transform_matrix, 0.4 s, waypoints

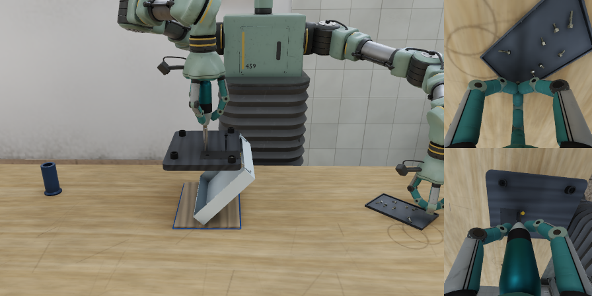R 570 -162 261, -1 2 -100, -91 41 1, 23, tips 0 -19 146, 21 8 146, -12 12 146. L 585 391 17, 0 -1 -100, -82 -57 0, 0, tips 0 9 131, 7 -4 131, -7 -4 130. Base. Camera 1416 -90 515, -93 -4 -37, -4 100 -1
right matrix: -0.406 -0.914 -0.007 0.570 -0.914 0.405 0.016 -0.162 -0.012 0.013 -1.000 0.261; gripper: 0.023; thumb: 0.000 -0.019 0.146; index: 0.021 0.008 0.146; middle: -0.012 0.012 0.146
left matrix: 0.568 -0.823 0.005 0.585 -0.823 -0.568 -0.005 0.391 0.007 -0.001 -1.000 0.017; gripper: 0.000; thumb: 0.000 0.009 0.131; index: 0.007 -0.004 0.131; middle: -0.007 -0.004 0.130
base: 0.000 0.000 0.000

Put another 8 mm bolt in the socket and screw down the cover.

right matrix: -0.405 -0.914 -0.011 0.570 -0.914 0.405 0.018 -0.162 -0.012 0.017 -1.000 0.250; gripper: 0.009; thumb: 0.001 0.006 0.132; index: -0.012 -0.009 0.122; middle: 0.015 -0.007 0.123
left matrix: 0.568 -0.823 0.004 0.585 -0.823 -0.568 -0.005 0.391 0.006 -0.001 -1.000 0.017; thumb: 0.000 0.008 0.130; index: 0.005 -0.003 0.129; middle: -0.005 -0.003 0.129
